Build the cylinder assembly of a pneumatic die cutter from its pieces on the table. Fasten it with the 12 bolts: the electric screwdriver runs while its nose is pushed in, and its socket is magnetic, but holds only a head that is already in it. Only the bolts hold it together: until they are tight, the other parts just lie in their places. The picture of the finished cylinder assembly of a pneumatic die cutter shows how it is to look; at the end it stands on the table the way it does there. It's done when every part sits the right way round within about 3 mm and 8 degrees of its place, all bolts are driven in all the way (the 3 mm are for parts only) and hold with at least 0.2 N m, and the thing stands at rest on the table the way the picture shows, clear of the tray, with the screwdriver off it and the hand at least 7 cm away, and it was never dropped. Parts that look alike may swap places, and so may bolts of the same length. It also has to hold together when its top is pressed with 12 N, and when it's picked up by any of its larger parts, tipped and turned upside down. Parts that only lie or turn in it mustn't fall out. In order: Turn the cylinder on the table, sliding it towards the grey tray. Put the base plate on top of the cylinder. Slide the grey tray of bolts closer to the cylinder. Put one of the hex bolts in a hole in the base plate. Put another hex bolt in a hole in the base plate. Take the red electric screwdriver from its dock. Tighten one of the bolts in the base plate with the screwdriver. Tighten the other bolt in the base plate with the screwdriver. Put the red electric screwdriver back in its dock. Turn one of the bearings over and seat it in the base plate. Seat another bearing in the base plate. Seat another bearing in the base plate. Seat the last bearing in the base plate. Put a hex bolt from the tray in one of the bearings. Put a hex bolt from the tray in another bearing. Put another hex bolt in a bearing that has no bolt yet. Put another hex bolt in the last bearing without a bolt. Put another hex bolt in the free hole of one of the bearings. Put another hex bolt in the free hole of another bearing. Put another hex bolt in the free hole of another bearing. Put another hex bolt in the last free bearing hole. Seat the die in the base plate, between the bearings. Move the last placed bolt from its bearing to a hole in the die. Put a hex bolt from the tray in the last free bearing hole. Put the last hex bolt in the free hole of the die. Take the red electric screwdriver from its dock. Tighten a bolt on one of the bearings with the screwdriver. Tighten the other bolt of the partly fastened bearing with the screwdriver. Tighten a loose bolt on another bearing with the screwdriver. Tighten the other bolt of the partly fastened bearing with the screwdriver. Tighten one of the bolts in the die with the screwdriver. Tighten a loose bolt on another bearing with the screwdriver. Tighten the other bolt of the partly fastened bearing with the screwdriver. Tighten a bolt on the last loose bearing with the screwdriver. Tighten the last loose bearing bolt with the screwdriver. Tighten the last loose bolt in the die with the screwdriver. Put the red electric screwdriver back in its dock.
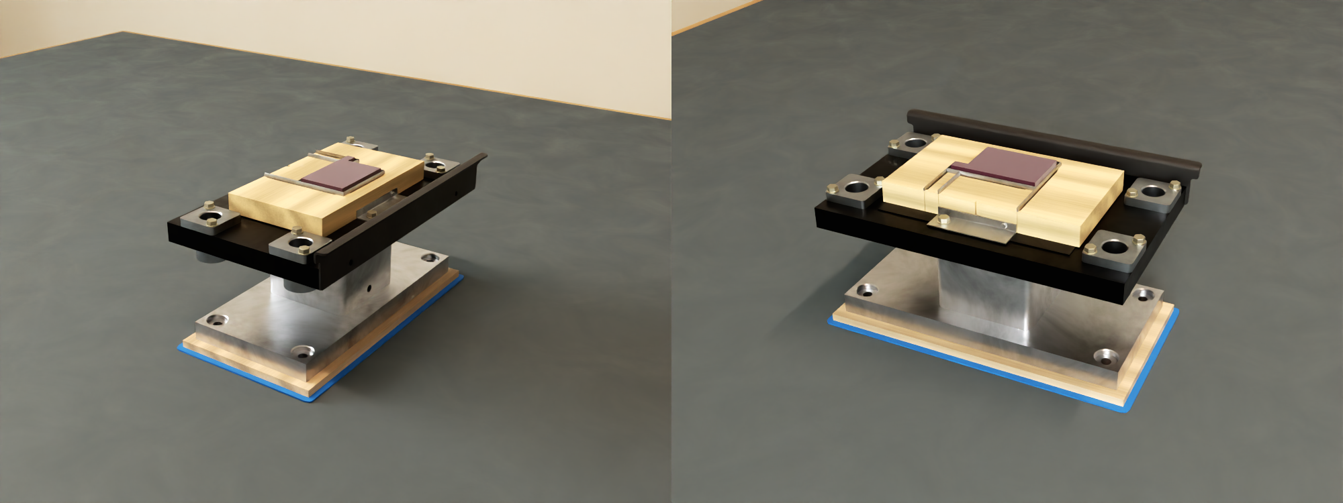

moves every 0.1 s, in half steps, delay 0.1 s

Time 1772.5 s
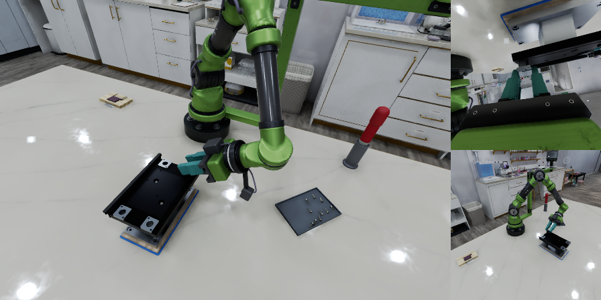C542 R482598342420552530462494408025e512510374

hold
R498498500498500498500
R498496500495500495500
R498496500495500495500
hold
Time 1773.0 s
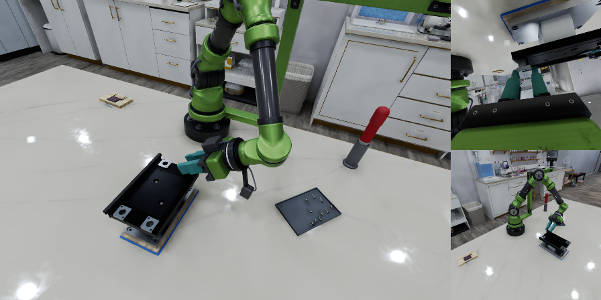C542 R482598342421555529462493408025e511509375

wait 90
R502500500
R502502500
R500504500
R500506500
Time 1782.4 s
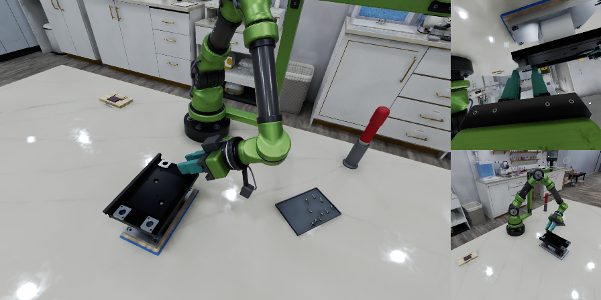C542 R482598342421555529462493408025e511508376

R500506500
R500500500
hold
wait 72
R500504502
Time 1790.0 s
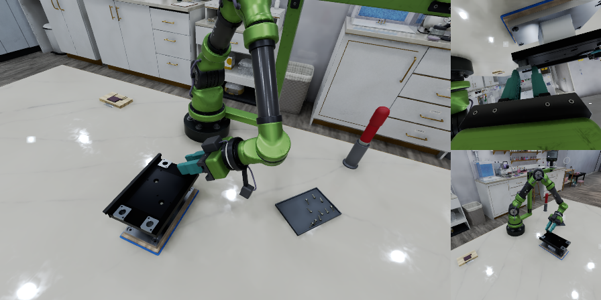C542 R482598342422555529462493408025e511508375

hold
hold
hold
hold
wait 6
